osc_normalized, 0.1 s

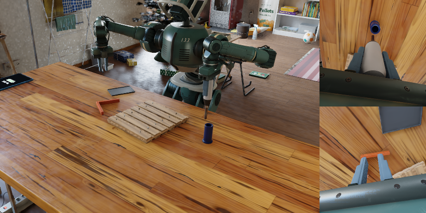R 386 -301 944, 0 1 -100, -88 47 1, 23. L 409 369 1006, 0 0 -100, 100 -1 0, 37. Base. Camera 1589 964 1592, -72 -52 -45, -59 80 2

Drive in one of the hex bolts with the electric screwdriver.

[0.000, 0.000, 0.000, 0.000, 0.000, 0.000, 0.58, -0.030, -0.135, -0.013, 0.003, -0.002, -0.020, 0.99, 0.000, 0.000, 0.000]
